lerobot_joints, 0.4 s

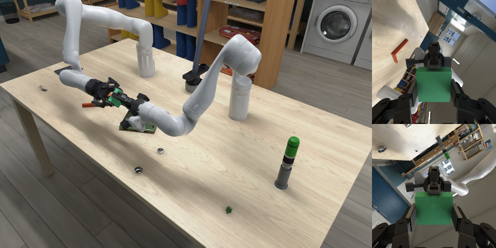R joints -6 64 -18 95 -85 78 -55, 541 21 209, -4 100 4, -85 -5 53, 57. L joints -26 63 -34 100 -70 62 31, 539 57 211, 3 -100 -5, 53 -2 85, 53. Camera 1102 898 831, -60 -52 -61, -66 75 0
{"right_j1.pos": -6.2, "right_j2.pos": 63.8, "right_j3.pos": -17.7, "right_j4.pos": 94.8, "right_j5.pos": -84.6, "right_j6.pos": 77.8, "right_j7.pos": -55.2, "right_grip.pos": 67, "left_j1.pos": -25.7, "left_j2.pos": 63.4, "left_j3.pos": -33.9, "left_j4.pos": 100.4, "left_j5.pos": -70.0, "left_j6.pos": 62.5, "left_j7.pos": 30.6, "left_grip.pos": 62}

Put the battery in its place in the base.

{"right_j1.pos": -6.8, "right_j2.pos": 64.1, "right_j3.pos": -18.7, "right_j4.pos": 94.8, "right_j5.pos": -84.0, "right_j6.pos": 77.0, "right_j7.pos": -55.3, "right_grip.pos": 56, "left_j1.pos": -25.7, "left_j2.pos": 63.4, "left_j3.pos": -33.9, "left_j4.pos": 100.3, "left_j5.pos": -70.0, "left_j6.pos": 62.5, "left_j7.pos": 30.6, "left_grip.pos": 80}
